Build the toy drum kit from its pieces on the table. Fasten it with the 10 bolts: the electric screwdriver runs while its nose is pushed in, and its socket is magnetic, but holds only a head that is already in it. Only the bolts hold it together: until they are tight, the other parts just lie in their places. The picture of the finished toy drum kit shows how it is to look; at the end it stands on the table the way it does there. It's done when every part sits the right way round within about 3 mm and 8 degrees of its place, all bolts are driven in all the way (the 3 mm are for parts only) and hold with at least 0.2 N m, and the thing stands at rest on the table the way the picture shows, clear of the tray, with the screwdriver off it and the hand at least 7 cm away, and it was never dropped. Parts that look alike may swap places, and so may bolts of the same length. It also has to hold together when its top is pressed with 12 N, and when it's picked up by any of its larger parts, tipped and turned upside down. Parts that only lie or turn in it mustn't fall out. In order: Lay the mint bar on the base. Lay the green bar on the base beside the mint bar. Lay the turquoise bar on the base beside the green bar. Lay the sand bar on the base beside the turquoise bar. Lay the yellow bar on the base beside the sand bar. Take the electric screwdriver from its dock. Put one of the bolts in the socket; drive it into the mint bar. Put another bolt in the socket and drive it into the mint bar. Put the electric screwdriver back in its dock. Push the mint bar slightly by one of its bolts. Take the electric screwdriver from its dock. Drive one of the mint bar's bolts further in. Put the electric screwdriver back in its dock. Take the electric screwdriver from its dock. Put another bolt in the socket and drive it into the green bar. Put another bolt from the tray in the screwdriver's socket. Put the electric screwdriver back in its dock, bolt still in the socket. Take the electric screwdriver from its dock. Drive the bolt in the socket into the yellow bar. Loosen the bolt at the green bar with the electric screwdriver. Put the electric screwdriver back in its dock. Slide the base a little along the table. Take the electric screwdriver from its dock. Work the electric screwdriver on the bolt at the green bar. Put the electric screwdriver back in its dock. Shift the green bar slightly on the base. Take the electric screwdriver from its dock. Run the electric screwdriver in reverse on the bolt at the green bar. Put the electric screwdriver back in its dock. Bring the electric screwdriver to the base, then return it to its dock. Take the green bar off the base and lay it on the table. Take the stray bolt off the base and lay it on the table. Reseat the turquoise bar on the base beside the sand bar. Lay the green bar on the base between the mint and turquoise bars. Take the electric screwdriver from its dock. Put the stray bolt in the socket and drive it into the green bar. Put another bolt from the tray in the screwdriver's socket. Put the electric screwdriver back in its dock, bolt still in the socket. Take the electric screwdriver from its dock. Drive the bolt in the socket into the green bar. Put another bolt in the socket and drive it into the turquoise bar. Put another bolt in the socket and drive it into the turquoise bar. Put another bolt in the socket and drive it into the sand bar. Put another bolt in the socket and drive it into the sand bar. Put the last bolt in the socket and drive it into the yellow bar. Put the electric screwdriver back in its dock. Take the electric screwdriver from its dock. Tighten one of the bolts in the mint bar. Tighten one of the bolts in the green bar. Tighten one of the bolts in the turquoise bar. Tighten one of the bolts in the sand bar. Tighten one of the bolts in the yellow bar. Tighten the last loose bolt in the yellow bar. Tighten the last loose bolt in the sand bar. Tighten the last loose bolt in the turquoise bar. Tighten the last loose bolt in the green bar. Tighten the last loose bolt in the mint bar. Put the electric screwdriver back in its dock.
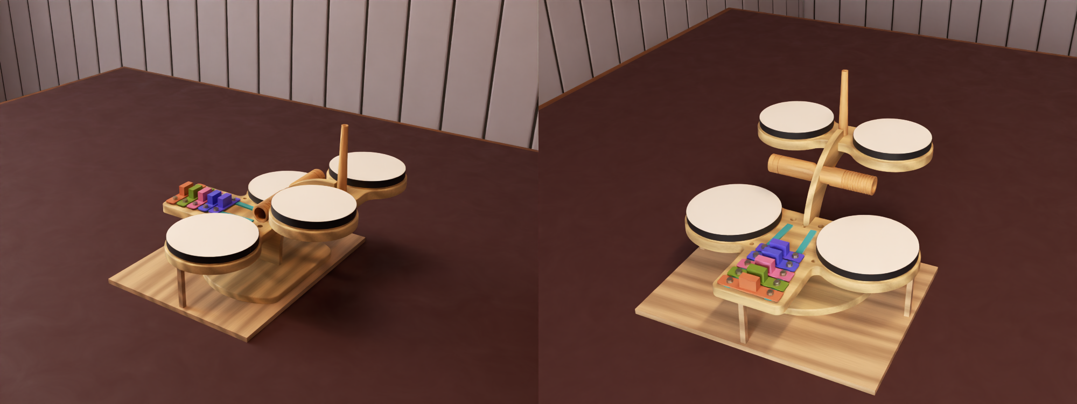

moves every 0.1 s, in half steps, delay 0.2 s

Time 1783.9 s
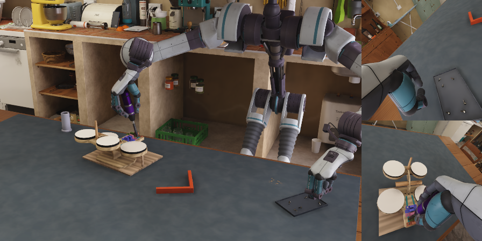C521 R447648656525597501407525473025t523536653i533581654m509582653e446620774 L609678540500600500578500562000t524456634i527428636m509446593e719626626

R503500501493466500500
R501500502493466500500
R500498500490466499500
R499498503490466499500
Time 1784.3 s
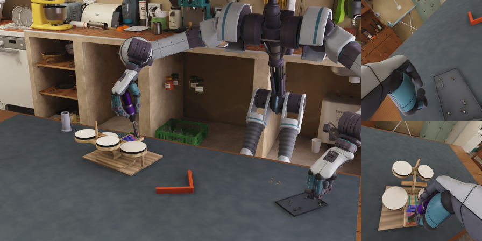C521 R448649656525597502415523452025t523536653i533581654m509582653e445617780 L609678541500600500578500562000t524456634i527428636m509446593e719626626

R501500502492466498500
R500500500493466500500
R502500499492466498500
R500502500492466498500
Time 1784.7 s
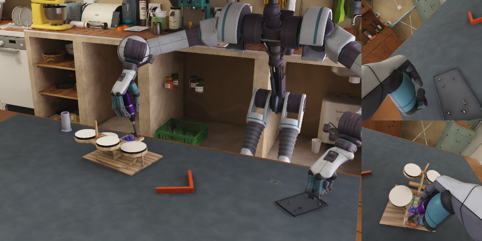C521 R448649657524597503432519429025t523536653i533581654m509582653e445613787 L609678541500600500578500562000t524456634i527428636m509446593e719626626

R500502500490466499500
R501500502491466501500
R501500502493466500500
R501500502492466498500
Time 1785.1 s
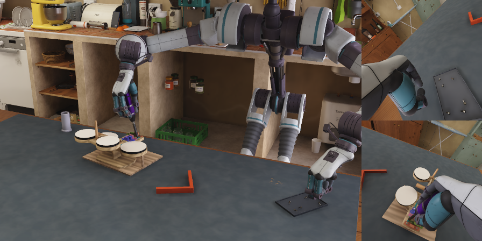C521 R448649657523597504452515414025t523536653i533581654m509582653e445610791 L609678541500600500578500562000t524456634i527428636m509446593e719626626

R501500502492466498500
R499500503492466498500
R498500501493466500500
R498500501493468500500
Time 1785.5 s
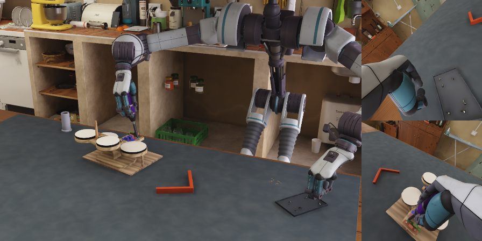C521 R448649657523597504472510405025t523536653i533581654m509582653e446609793 L609678541500600500578500563000t524456634i527428636m509446593e719626626

R502500499493468500500
R500500500493466500500
R500500500494466499500
R500500500493466497500t500527491
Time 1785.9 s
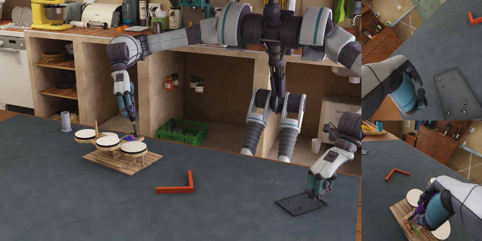C521 R448649657522598504496505400025t523536653i533581654m509582653e446611793 L609678541500600500578500563000t524456634i527428636m509446593e719626626

R500502500492466498500
R500500500493466500500
R501500502493466500500i499489497
R500500500493466500500
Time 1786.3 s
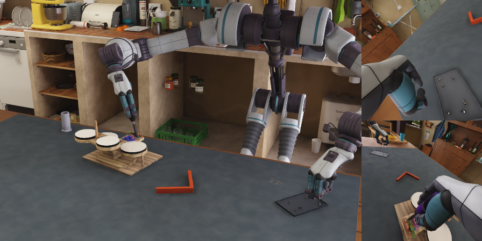C521 R448649657521598504521499402025t523536653i533581654m509582653e447616789 L609678541500600500578500562000t524456634i527428636m509446593e719626626

R500502500494466499500
R500500500494466499500
R502500499493466500500
R500500500494466501500
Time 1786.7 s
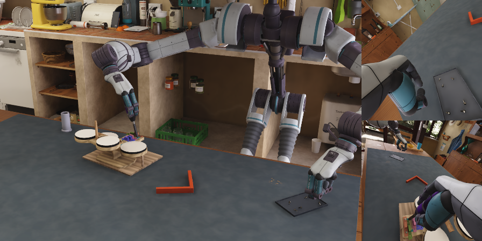C521 R448649657521598504544494410025t522536653i533581654m509582653e447621783 L609678541500600500578500563000t524456634i527428636m509446593e719626626

R500500500494466501500i498489497
R500500500494466499500
R500500500494466499500
R500502500496472500500
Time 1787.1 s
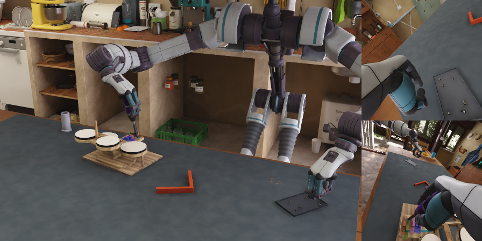C521 R448649657519598503565490424025t522536653i533581654m509582653e447625776 L609678541500600500578500563000t524456634i527428636m509446593e719626626

hold
R501500502500496500500
hold
Rt501527491
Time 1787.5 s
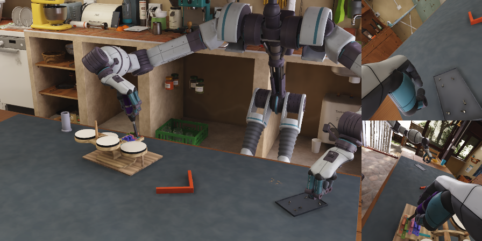C521 R448649657519598503574488433025t522536653i533581654m509582653e448626772 L609678541500600500578500562000t524456634i527428636m509446593e719626626

hold
hold
Re523558472
hold
hold
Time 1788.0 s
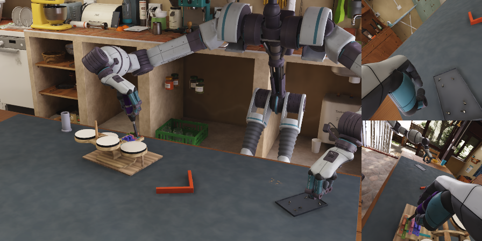C521 R448649658519598503574488434025t522536653i533581654m509582653e449630771 L609678541500600500578500562000t524456634i527428636m509446593e719626626

hold
hold
hold
hold
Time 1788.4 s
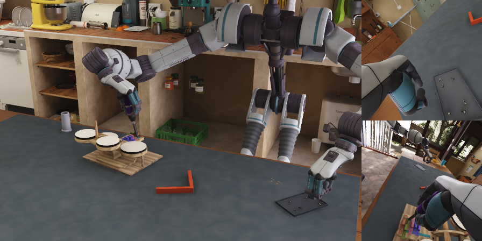C521 R448649658519598503574488434025t522536653i533581654m509582653e450634769 L609678541500600500578500562000t524456634i527428636m509446593e719626626

Rt502527491
R500498500
R500496500502504499500
R502496499502508499500
R500496500500504500500
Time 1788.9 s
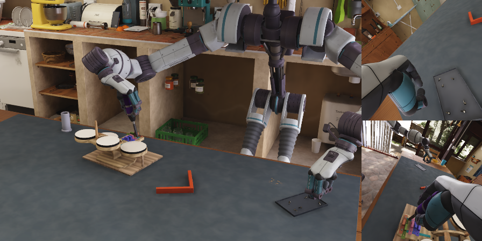C521 R448649657519598504572488432025t522536653i533581654m509582653e450634769 L609678540500600500578500563000t524456634i527428636m509446593e719626626

R500496500498494501500
R500496500498496501500
R500496500502508499500
R500496500502508499500
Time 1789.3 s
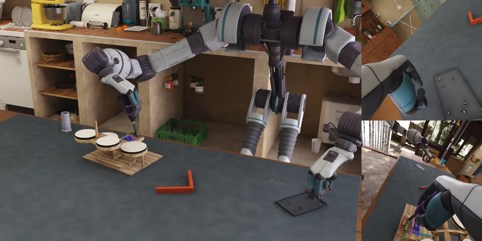C521 R448649657519598503573488433025t522536653i533581654m510582653e450634769 L609678540500600500578500563000t524456634i527428636m509446593e719626626

R500494500498494501500
R500494500498492501500
R500494500502506499500
R501496502502508499500
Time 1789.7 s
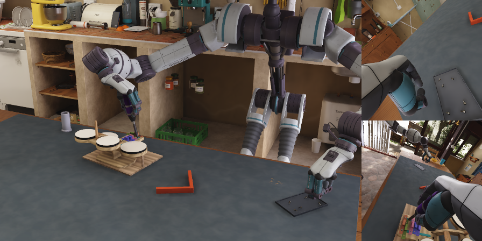C521 R448649657519598503573488433025t522536653i533581654m510582653e450633769 L609678541500600500578500563000t524456634i527428636m509446593e719626626

R501496502498496501500
R500496500498494501500
R499496498502506499500
R497496499
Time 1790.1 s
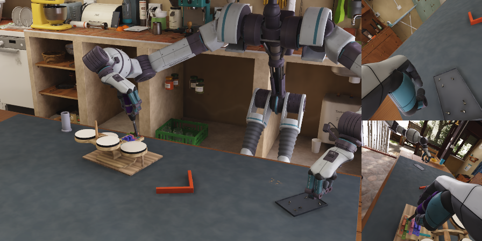C521 R448648657519598503573488432025t522536653i533581654m510582653e450633769 L609678541500600500578500563000t524456634i527428636m509446593e719626626

R498496501500500500500
hold
hold
hold
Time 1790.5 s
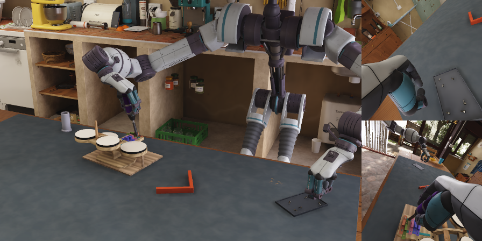C521 R447648657519598504571489431025t522536653i533581654m510582653e450633769 L609678541500600500578500563000t524456634i527428636m509446593e719626626

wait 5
Rm499486494
hold
R500496500500504500500
R500494500503512501500t503527491
R498490501506526501500
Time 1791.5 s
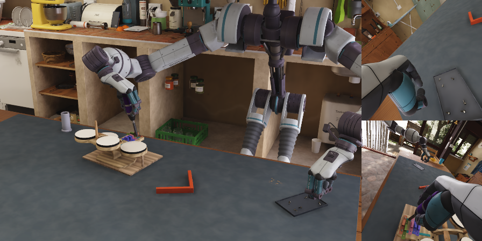C521 R447648657519598504571489431025t522536653i533581654m509582653e450633770 L609678541500600500578500563000t524456634i527428636m509446593e719626626

R497484502509544499500
R497482502511554498500t502527491
R498484501512560500500
R498486501513560502500
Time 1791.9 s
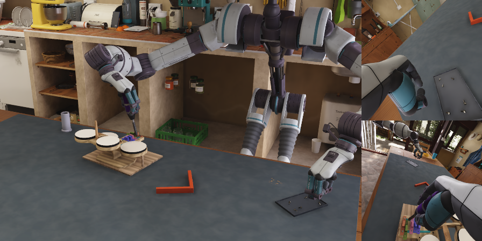C521 R447646657520598504553493415025t523536653i533581654m509582653e450630777 L609678540500600500578500562000t524456634i527428636m509446593e719626626

R500488500513560502500
R500490500510560501500t501527491
R500492500510562501500
R500494500512560500500
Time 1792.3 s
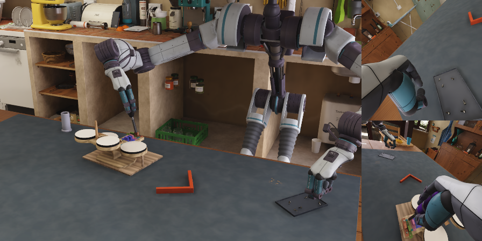C521 R447644657522597505513502401025t523536653i533581654m509582653e449624786 L609678541500600500578500562000t524456634i527428636m509446593e719626626

R500496500512556500500
R499498498511556503500
R502500499513558502500
R502498499513560502500
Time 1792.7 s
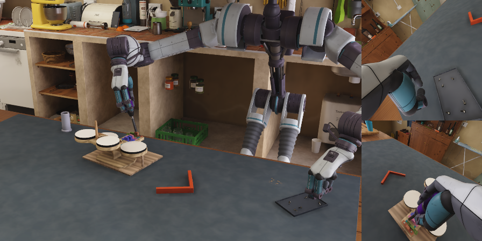C521 R447643657524597504471511405025t523536653i533581654m509582653e448619790 L609678541500600500578500563000t524456634i527428636m509446593e719626626

R502496499513560502500
R500498500513560502500
R500498500514558500500
R500498500514558500500
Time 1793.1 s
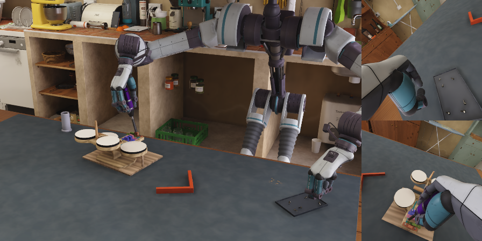C521 R447643657525597502434518427025t523536653i533581654m509582653e447620785 L609678541500600500578500563000t524456634i527428636m509446593e719626626

R501496497515556502500
R502498496513548502500e498514444
R502498496510534501500e493492462
R502498499507520503500e490482480
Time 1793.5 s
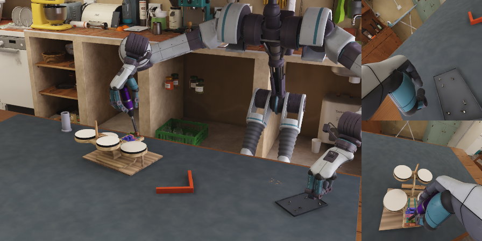C521 R446643657526597500411524462025t523536653i533581654m509582653e447624774 L609678541500600500578500563000t524456634i527428636m509446593e719626626

R500498500504508502500
hold
hold
R501498502
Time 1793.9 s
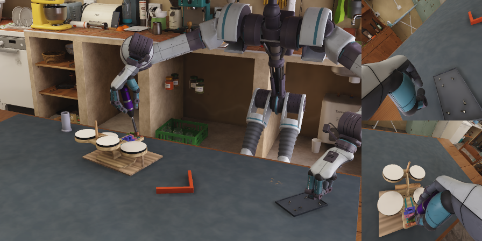C521 R447644656525597500406524475025t523536653i533581654m509582653e446622772 L609678541500600500578500562000t524456634i527428636m509446593e719626626

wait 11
Rt501526491
hold
hold
hold
hold
hold
hold
hold
hold
Rt500526491
hold
R500500500
